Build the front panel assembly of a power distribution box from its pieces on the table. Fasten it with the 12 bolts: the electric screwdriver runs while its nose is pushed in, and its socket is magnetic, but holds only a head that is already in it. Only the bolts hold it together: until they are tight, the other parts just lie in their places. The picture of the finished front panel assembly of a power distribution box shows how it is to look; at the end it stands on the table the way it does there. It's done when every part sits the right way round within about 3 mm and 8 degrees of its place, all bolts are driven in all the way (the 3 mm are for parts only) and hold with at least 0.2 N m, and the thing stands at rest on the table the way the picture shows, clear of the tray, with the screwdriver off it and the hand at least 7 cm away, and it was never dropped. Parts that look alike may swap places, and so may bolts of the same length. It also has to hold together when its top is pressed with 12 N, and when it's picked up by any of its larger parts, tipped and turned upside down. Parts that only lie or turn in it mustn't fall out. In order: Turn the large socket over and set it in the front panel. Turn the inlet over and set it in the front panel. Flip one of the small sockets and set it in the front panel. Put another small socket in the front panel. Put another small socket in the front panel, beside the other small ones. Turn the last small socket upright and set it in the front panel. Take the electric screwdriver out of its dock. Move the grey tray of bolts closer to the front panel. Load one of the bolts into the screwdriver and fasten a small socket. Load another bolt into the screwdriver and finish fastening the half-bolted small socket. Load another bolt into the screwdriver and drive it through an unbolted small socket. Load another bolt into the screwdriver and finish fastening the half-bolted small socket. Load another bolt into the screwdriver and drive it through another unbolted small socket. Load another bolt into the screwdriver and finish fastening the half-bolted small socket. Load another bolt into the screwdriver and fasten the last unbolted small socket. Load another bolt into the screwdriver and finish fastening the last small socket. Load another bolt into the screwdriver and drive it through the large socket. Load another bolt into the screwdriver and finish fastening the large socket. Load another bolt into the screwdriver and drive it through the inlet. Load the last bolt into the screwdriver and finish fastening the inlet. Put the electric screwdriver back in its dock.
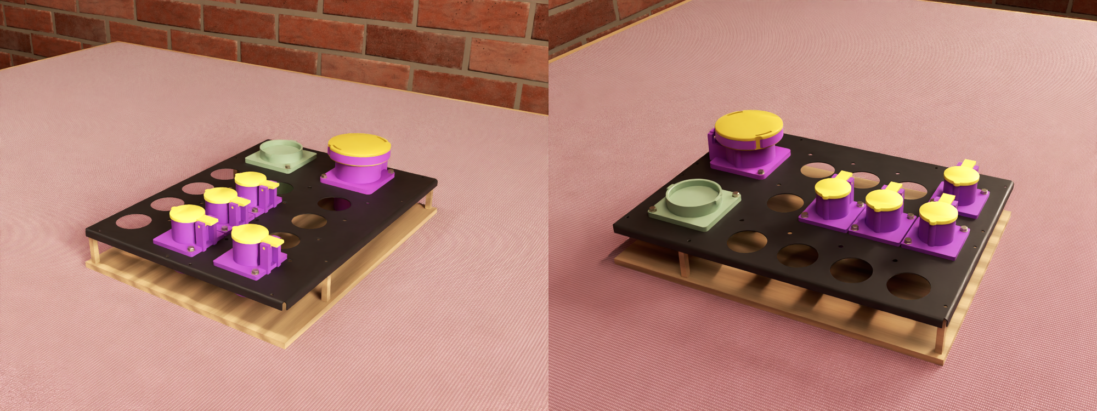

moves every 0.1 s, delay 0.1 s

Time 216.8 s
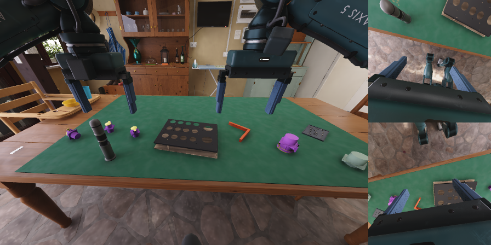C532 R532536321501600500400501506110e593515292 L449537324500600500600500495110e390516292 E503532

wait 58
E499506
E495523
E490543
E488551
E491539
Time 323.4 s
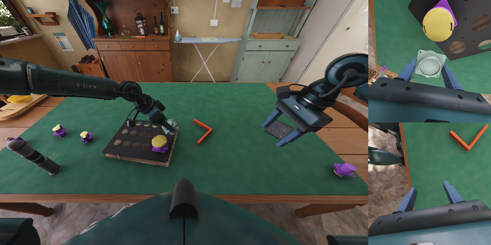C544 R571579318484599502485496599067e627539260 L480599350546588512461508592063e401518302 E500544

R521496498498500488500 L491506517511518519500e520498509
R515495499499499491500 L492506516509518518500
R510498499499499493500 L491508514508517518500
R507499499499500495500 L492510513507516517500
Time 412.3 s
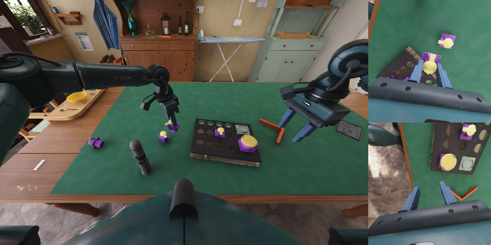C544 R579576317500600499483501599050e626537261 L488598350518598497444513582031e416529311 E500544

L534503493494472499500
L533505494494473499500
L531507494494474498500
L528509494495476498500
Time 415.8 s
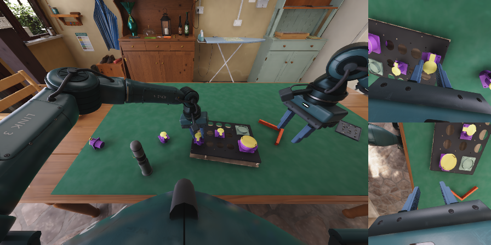C544 R579577317500600499483501599050e627537261 L514615345525597496405526517031e436537315 E500544

L499502500500500504500
L500502500501500507500
L501502500502500509500
L501502500502500510500
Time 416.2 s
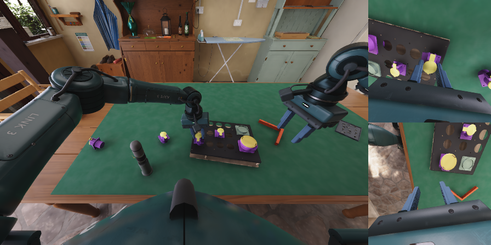C544 R579577317500600499483501599050e627537261 L514615345518598497403519517031e440536315 E500544

L501502500501500510500
L501502500501500509500
L501501500502500508500
L501501500502500506500
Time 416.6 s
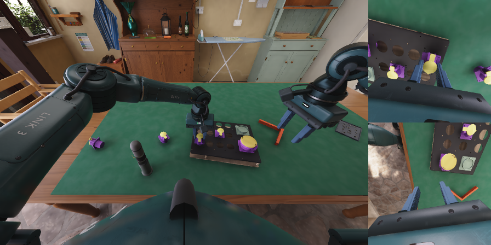C544 R579577317500600499483501599050e627537261 L515615345506600499402506517031e448535315 E500544

L500501500501500505500
L500502500500500504500
L500503500500500503500
L500505500
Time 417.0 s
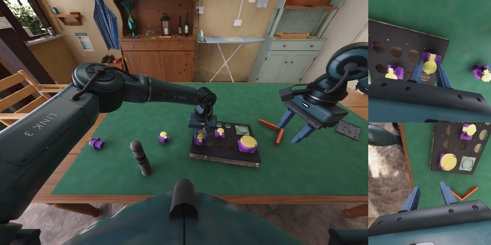C544 R579577317500600499483501599050e626537261 L516616345501600499401501517031e451535314 E500544

L500505500
L500505500
L500506500500500499500
L500507500
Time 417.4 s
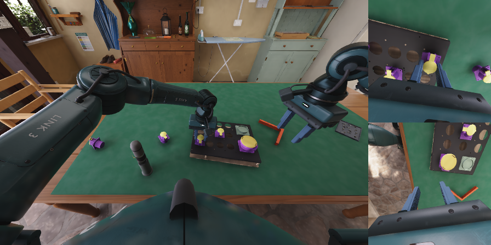C544 R579577317500600499483501599050e627537261 L516619345501600499401501517031e452536314 E500544

L500507500
L501507500
L500507500
L500508500
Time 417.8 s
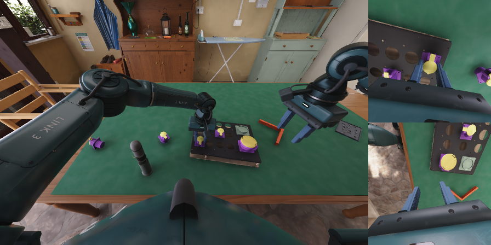C544 R579577317500600499483501599050e627537261 L516621345501600499401501517031e452538314 E500544

hold
L500501501
hold
hold
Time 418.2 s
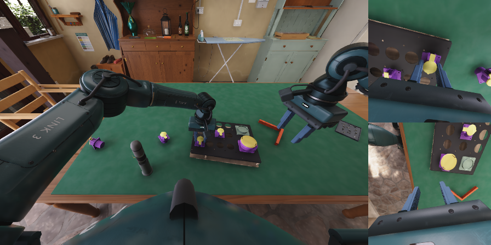C544 R579578317500600499483501599050e627537261 L516621345501600499401501517031e452538314 E500544

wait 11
L500501501500500500515
L500501501500500500506
hold
hold
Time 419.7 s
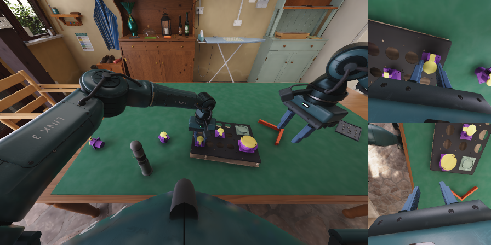C544 R579577317500600499483501599050e627537261 L516621345501600499401502517031e452538314 E500544

hold
hold
hold
L500498500
L500495500
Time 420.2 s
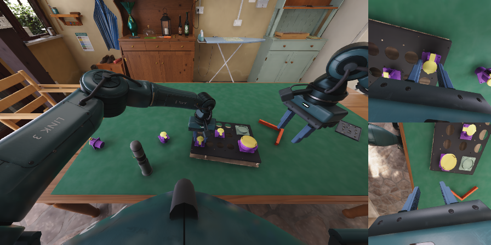C544 R579577317500600499483501599050e627537261 L516621345501600499401502517037e452538314 E500544

L500489500
L500483499
L500476500
L500471500
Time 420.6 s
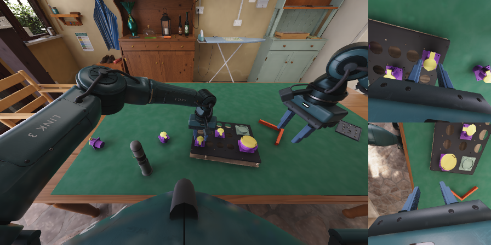C544 R579577317500600499483501599050e627537261 L516616345501600499401502517037e451534314 E500544

L500474500
L500481500
L499490501
L500496500
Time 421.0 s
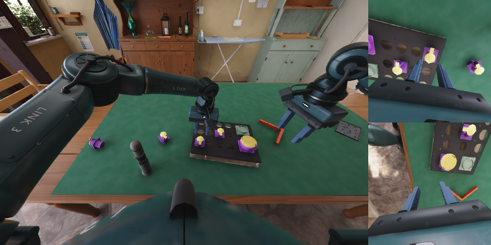C544 R579577317500600499483501599050e627537261 L516606345501600499401502517037e450529314 E500544

hold
L500500500
hold
hold
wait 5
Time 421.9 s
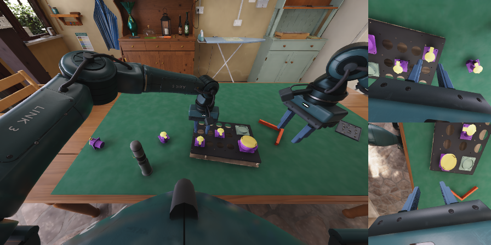C544 R579577317500600499483501599050e627537261 L516605345501600499401502517037e450529314 E500544

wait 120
B500501500
B500506500
B500514500
B500522499
B500525499
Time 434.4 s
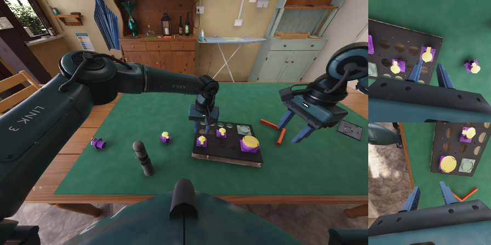C544 R579578317500600499483501599050e626537261 L515605345501600499401501517037e449529314 E500544

B501522499
B501514500
hold
hold
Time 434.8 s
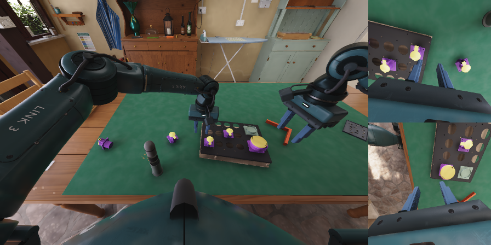C544 R579577317500600499483501599050e627537261 L516605345502600499401502517037e450529314 E500544

hold
hold
hold
hold
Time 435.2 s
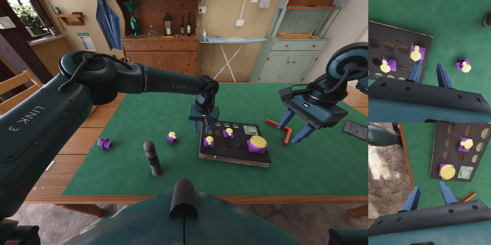C544 R579577317500600499483501599050e627537261 L516605345501600499401502517037e450529314 E500544

hold
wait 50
R499500500500500500503 L499500500
R496501501500501500500 L495499499
R491503503501503500495 L490497497
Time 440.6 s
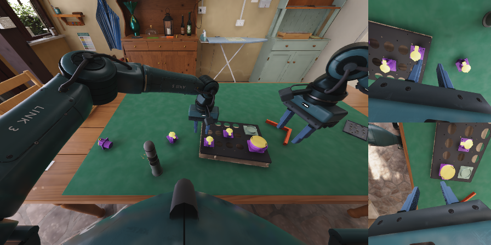C544 R578578317500600499484501599053e626537262 L515605345501600499401502517037e449529314 E500544

R484506505501506501500 L482494495
R477508507501508501500 L474492493
R469510510502511502500 L465490491
R462513513502513502500 L458489489
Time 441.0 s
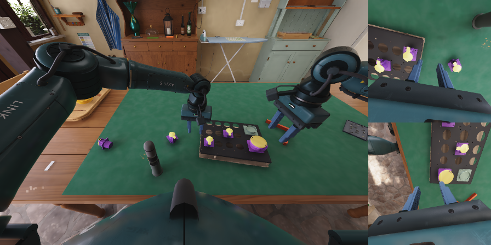C544 R569581320498600501495499600048e624538268 L504602342502600499401502517037e437524314 E500544

R457515516503515503500 L451487487
R454516519503517503500 L447486486
R451515518503518503500e475501537 L446486484500500501500
R449515517502518504500 L447487484
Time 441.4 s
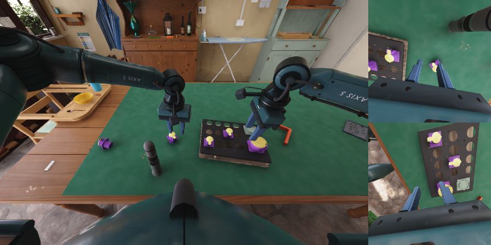C544 R550587328496600506519495598048e615539283 L483596336502600500401502517037e416518309 E500544

R449515517503517504500 L447488485
R450516517503517504500 L447488486e454492473
R450516517502518504500 L447486486
R450516517502518505500 L446484486
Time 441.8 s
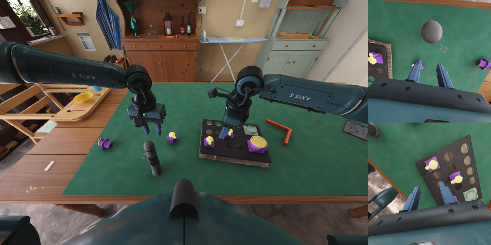C544 R529594335493599510543494590048e601542298 L461591330501600500401501517037e396515297 E500544

R450516518502517505500 L446484486
R450516517502517505500 L447484486500500501500
R449516517502517505500 L447484487e464505458
R449515517502517505500 L448485487
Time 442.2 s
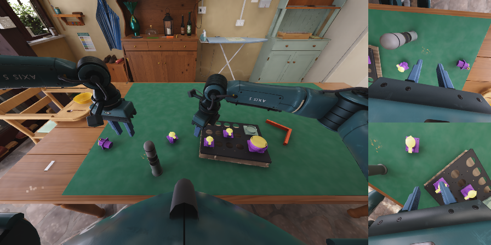C544 R508601342489598515565495576048e584546308 L439584325501600501401501517037e378517280 E500544

R453516518502516505500 L452485488
R458518518502515505500 L456487489
R465518516502513504500 L463489491
R471516513501510503500 L470492493
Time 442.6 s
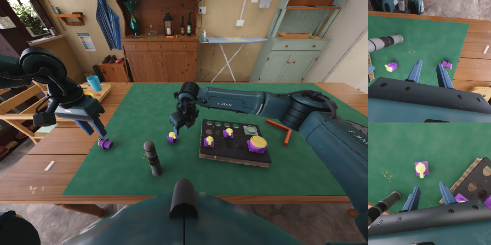C544 R492607349487597519579498562048e571550312 L422579320501600501401501517037e369521268 E500544

R479513510501507503500 L478494496
R486511507501504502500 L486496498
R492509504501502501500 L494498499
R497506502
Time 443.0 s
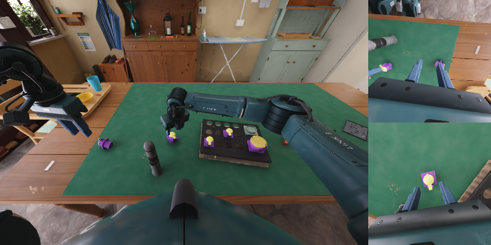C544 R483613353486597522584500554048e560555313 L414577318501600500401500517037e365526260 E500544

R499503501
L500500500
hold
hold
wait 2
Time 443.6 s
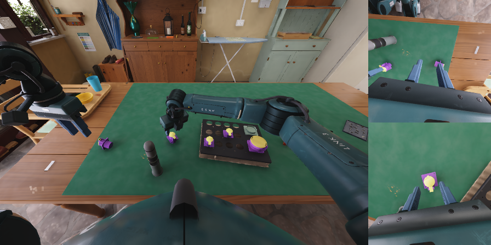C544 R483614353486597522584500554048e560555313 L414577318500600500401500517037e365526260 E500544

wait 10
R500502500
R499506501
R498511502
R496517504
R496520505
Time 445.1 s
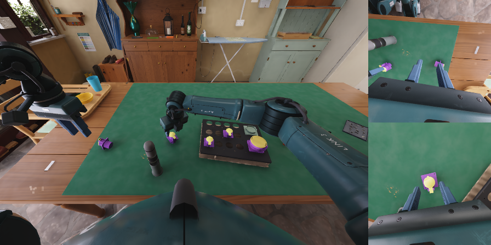C544 R482617353486597522584500554048e558557313 L414577318500600500401500517037e365526260 E500544

R496519504
R498515503
R499509502
R499504502
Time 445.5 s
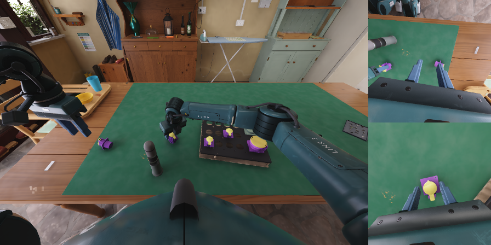C544 R481624355486597522584500554048e556560312 L414577318500600500401500517037e365526260 E500544

hold
R500500500
hold
R501500500499500500500
R500500500
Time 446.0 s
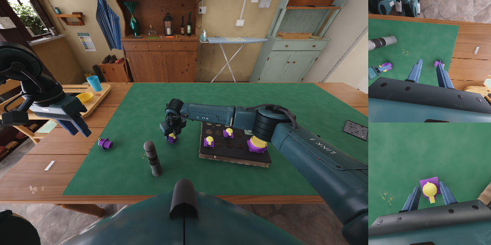C544 R481625355486597522584500554048e556560312 L414577318500600500401500517037e365526260 E500544

hold
hold
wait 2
R500500500500500500460
R500500500500500500460
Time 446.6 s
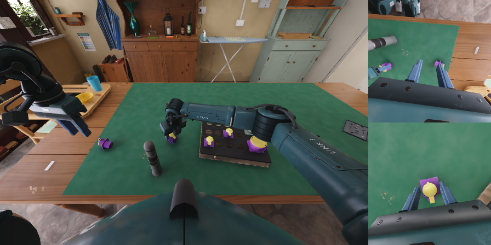C544 R481625355486597521584500554048e555560312 L414577318500600500401500517037e365526260 E500544

R500500500500500500460
R500500500500500500466
hold
hold
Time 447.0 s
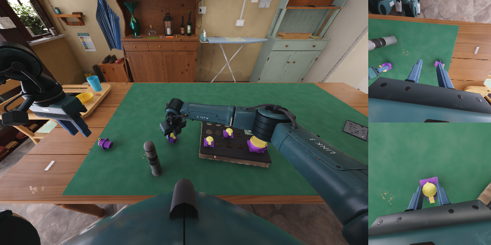C544 R481625355486597521584501554031e555560312 L414577318500600500401500517037e365526260 E500544

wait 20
R500499500
R500497500
R502494500
R506492501500502500500
R511490501500504499500
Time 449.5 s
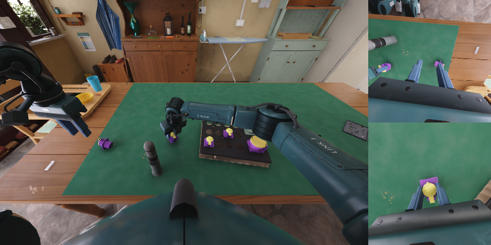C544 R482623355486597521585500553031e557559312 L414577318500600500401500517037e365526260 E500544

R516489501500506498500
R522487501499508497500
R528487502499510496500
R535486502500512495500
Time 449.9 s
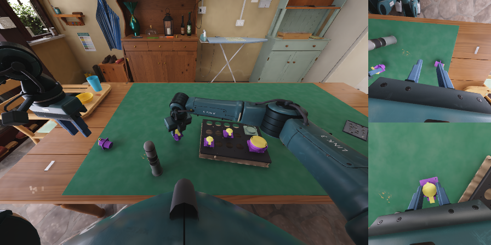C544 R491618356492597522590497544031e562556313 L414577318500600500401500517037e365526260 E500544

R540485502500514495500e524485499
R546485503500516494500
R551487504500518493500
R552490504501519493500
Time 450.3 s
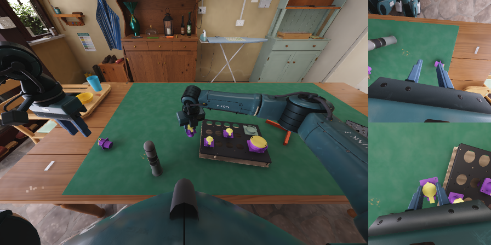C544 R510612357506597523597489522031e573550311 L414577318500600500401500517037e365526260 E500544

R549492504502518494500
R545495504502516494500
R541497505501515495500
R535499504501513495500
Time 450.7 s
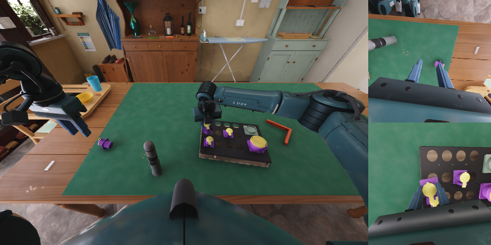C544 R529609358519596522598481497031e582548308 L414577318500600500401500517037e365526260 E500544

R529500503501510496500
R522503502502508497500
R517505502501506497500
R511506501501504498500
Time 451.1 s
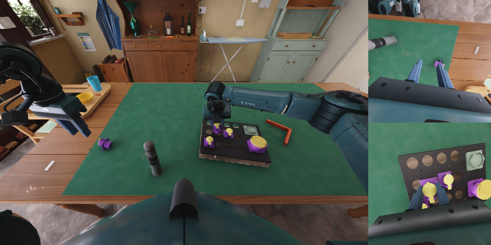C544 R539610359526594521596477485031e586548307 L414577318500600500401500517037e365526260 E500544

R505506501
R501505501
R500504501
R499503500
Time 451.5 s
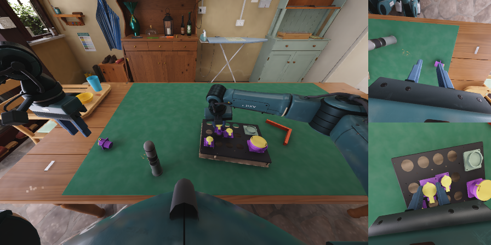C544 R541612359527594521596476483031e586549307 L414577318500600500401500517037e365526260 E500544

hold
hold
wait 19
R500501500
R499503501501500501500
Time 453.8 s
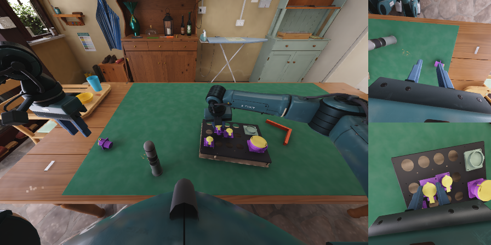C544 R540613359527594521596476483031e586549307 L414577318500600500401500517037e365526260 E500544

R499504501
R499504501
hold
R498502500
